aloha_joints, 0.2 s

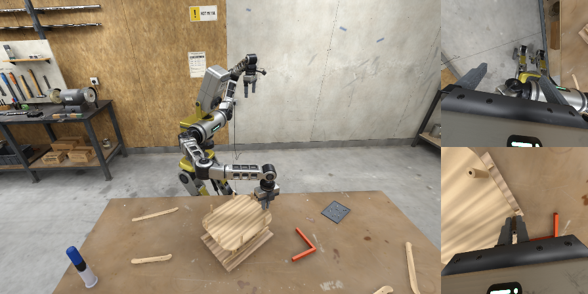R joints 91 40 -93 68 -89 88 67, 554 -279 156, 0 0 -100, 62 78 -1, 10. L joints 10 139 39 98 -25 116 -141, 226 256 537, 0 -1 -100, 0 -100 1, 110. Torso joints 379. Base. Camera 765 -1018 944, -45 73 -51, 86 51 -4
[0.183, 2.427, 0.677, 1.718, -0.444, 2.016, -2.465, 1.00, 1.580, 0.694, -1.618, 1.187, -1.551, 1.542, 1.168, 0.09, 0.379, 0.000, 0.000, 0.000]

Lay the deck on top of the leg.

[0.183, 2.426, 0.677, 1.718, -0.444, 2.016, -2.465, 1.00, 1.577, 0.701, -1.616, 1.198, -1.553, 1.533, 1.171, 0.29, 0.379, 0.000, 0.000, 0.000]
